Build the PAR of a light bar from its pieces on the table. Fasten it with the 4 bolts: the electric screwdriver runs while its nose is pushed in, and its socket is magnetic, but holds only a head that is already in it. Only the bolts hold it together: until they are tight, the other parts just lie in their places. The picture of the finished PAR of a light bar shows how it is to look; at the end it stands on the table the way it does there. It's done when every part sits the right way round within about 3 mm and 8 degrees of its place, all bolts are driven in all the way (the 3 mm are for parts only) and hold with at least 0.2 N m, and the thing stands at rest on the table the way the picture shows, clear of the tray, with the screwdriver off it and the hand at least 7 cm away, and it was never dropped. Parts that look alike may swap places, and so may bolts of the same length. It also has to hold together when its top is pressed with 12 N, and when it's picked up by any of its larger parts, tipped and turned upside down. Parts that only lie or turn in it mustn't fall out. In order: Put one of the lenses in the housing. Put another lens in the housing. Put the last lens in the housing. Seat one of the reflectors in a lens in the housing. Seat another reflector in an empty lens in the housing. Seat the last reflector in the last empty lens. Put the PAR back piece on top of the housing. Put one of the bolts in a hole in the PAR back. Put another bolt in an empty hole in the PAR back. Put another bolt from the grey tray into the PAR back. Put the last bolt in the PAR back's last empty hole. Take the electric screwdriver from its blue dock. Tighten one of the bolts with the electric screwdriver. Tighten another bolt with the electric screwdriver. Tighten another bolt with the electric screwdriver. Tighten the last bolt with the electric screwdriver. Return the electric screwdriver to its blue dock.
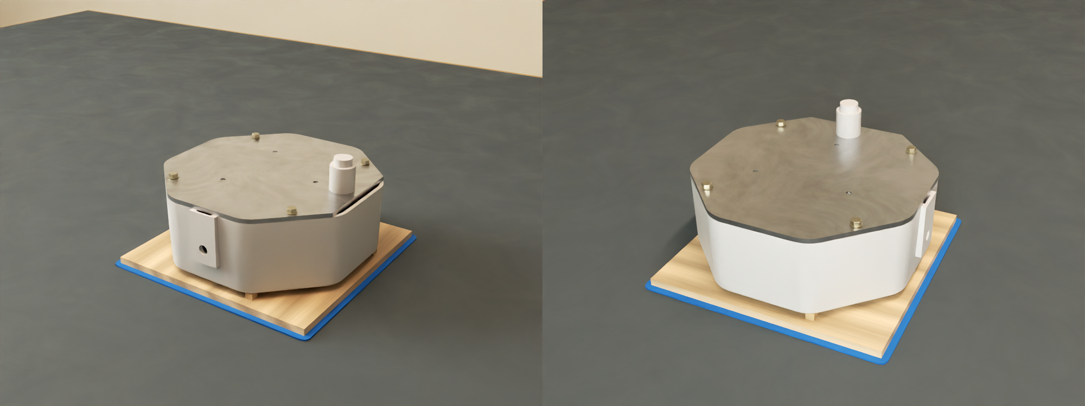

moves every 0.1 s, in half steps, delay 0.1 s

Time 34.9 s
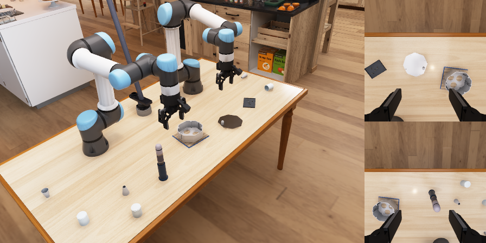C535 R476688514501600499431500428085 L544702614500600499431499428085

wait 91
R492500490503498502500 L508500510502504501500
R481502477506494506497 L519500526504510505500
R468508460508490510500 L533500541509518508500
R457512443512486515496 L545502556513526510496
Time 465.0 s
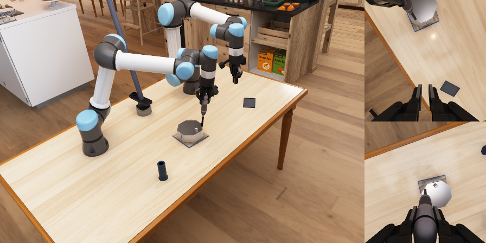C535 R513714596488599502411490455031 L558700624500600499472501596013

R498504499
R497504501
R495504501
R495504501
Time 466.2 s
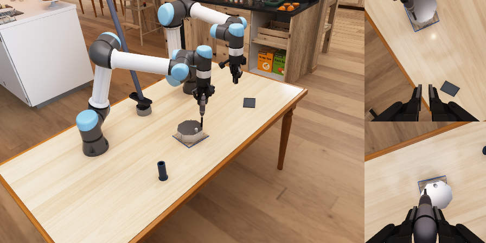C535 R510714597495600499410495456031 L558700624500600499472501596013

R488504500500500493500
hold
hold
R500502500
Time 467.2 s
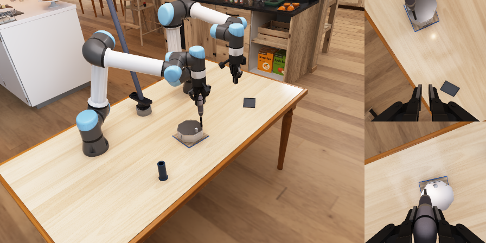C535 R507715597501600499410500456031 L558700624500600499472501596013

hold
R500508500
R500508500
R500510500
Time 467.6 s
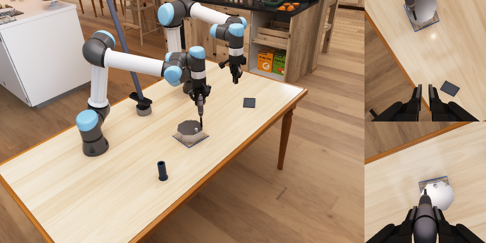C535 R507715597501600499410500456031 L558700624500600499472501596013

hold
hold
R500510500
hold
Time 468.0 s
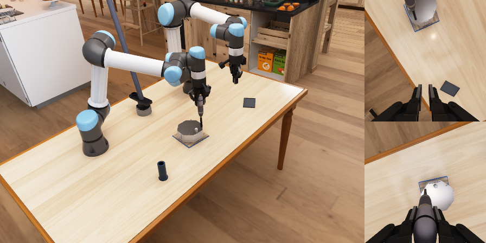C535 R507715597501600499410500456031 L558700624500600499472501596013

hold
hold
R500510500
hold
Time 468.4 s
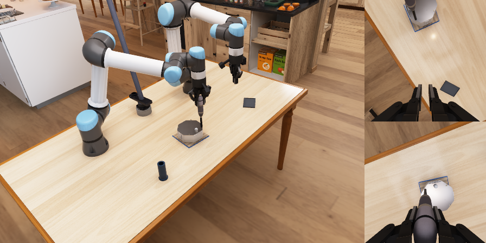C535 R507716597501600499410500456031 L558700624500600499472501596013

hold
hold
R500510500
hold
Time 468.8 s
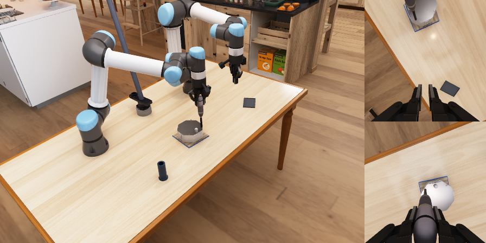C535 R507716597501600499410500456031 L558700624500600499472501596013

hold
hold
R500510500
hold
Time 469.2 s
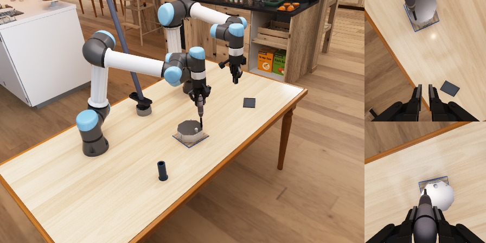C535 R507716597501600499410500456031 L558700624500600499472501596013

hold
hold
hold
R500510500
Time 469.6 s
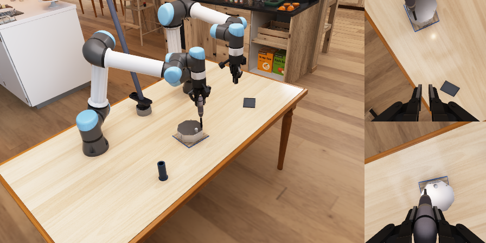C535 R507716597501600499410500456031 L558700624500600499472501596013

hold
hold
hold
hold
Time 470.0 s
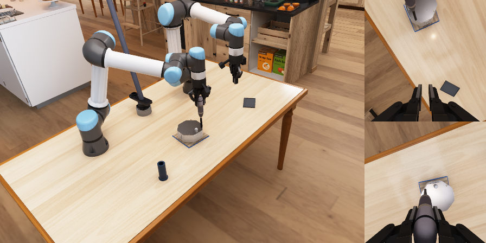C535 R507716597501600499411500455031 L558700624500600499472501596013

hold
hold
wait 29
R500506500
R500496500
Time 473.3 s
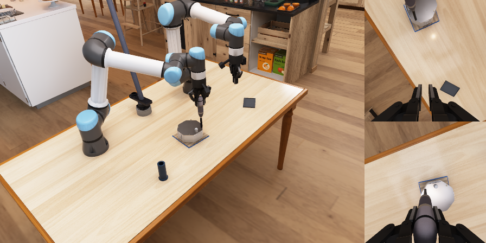C535 R507716597501600499410500456031 L558700624500600499472501596013

R497484501
R487472502
R471458506499500497500
R444460508499500495500
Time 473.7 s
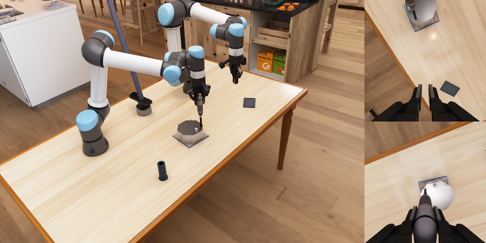C535 R505712597502600499410501456031 L558700624500600499472501596013

R417472510500500493500
R404484512499500490500
R401494512499500490500
R403504513498500492500
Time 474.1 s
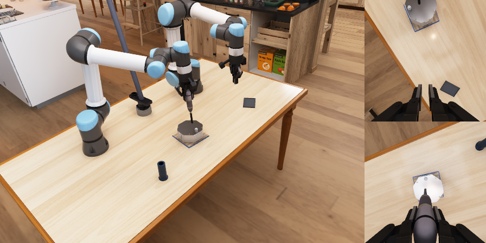C535 R487707600509600498411507456031 L558700624500600499472501596013

R412510514500500493500
R434516511499500495500
R458518507
R480510502500500500500
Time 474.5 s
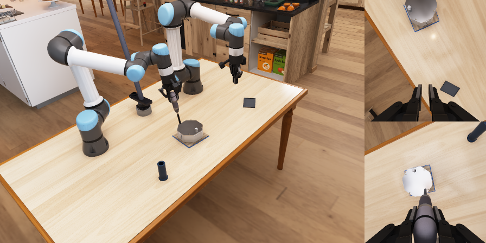C535 R469711602514599497411512455031 L558700624500600499472501596013

hold
hold
hold
hold
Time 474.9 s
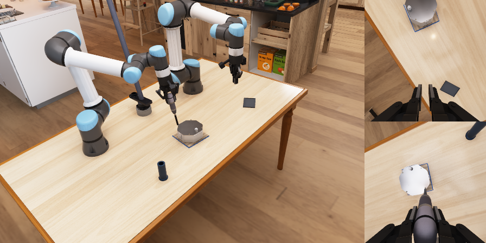C535 R468711602514599497411512456031 L558700624500600499472501596013

L500500500
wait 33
R498504499
R498510496
R499512495
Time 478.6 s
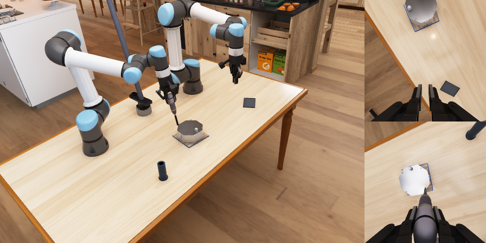C535 R468713602514599497411512455031 L558700624500600499472501596013

R499510497
R500508500
R500506500
R500506500
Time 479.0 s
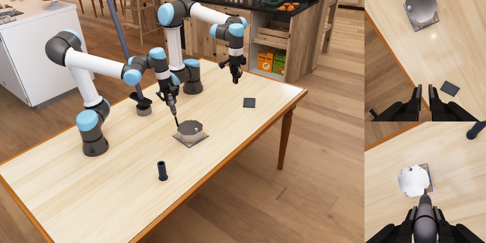C535 R468714601515599497411512455031 L558700624500600499472501596013

R502506501
R504504500
R504504500
R503506499
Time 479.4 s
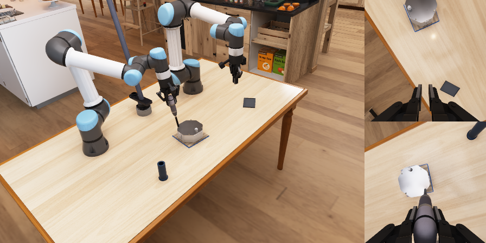C535 R469714601515599497411512456031 L558700624500600499472501596013

R504506500
R505504499
R507504500501502503500
R513504498500502507500
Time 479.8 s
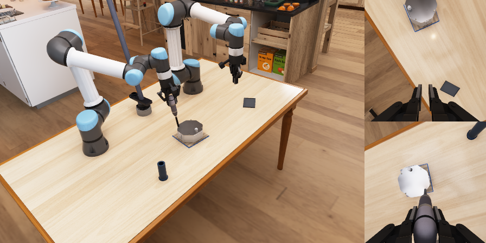C535 R470714601512599497411510456031 L558700624500600499472501596013

R517504499503500511500
R520506498502500513500
R517508499502500513500
R510508499502500508500
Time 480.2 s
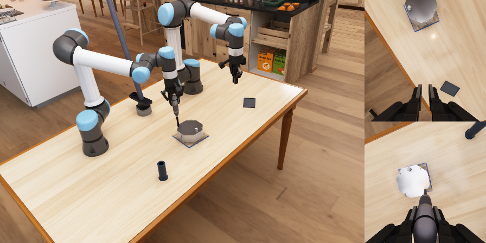C535 R473714601504600498410502456031 L558700624500600499472501596013

R504508500
hold
hold
hold
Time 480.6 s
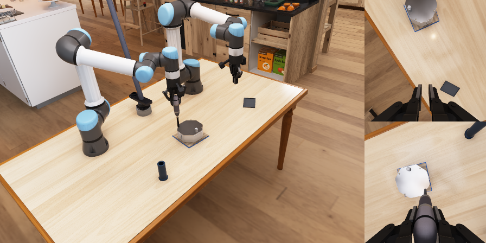C535 R474714601501600498410500456031 L558700624500600499472501596013

hold
R500508500
hold
R500508500
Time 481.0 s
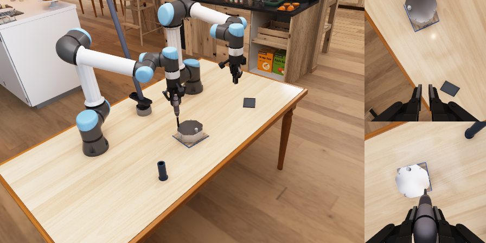C535 R474715601501600499410500456031 L558700624500600499472501596013

R500510500
hold
hold
hold
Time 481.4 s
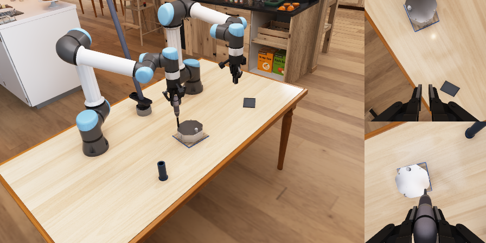C535 R474715601501600499410500456031 L558700624500600499472501596013

R499510502
hold
hold
R500510500
